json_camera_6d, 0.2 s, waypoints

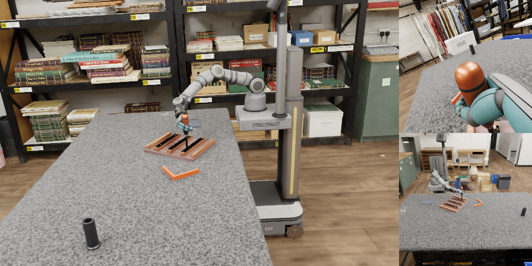R -45 -19 1699, 71 58 -40, -67 37 -64, 0, tips 13 34 102, 18 40 103, 5 36 102. Base. Camera 743, -6 -93 -36
{"arm": {"position": [-0.045, -0.019, 1.699], "rotation": [0.224, -0.724, -0.652, -0.667, 0.374, -0.644], "gripper": 0.000, "thumb": [0.013, 0.034, 0.102], "index": [0.018, 0.040, 0.103], "middle": [0.005, 0.036, 0.102]}, "base": [0.000, 0.000, 0.000]}

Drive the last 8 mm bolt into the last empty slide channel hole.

{"arm": {"position": [-0.045, -0.015, 1.699], "rotation": [0.219, -0.726, -0.652, -0.666, 0.377, -0.644], "gripper": 0.000, "thumb": [0.011, 0.052, 0.094], "index": [0.016, 0.026, 0.096], "middle": [0.004, 0.033, 0.100]}, "base": [0.000, 0.000, 0.000]}
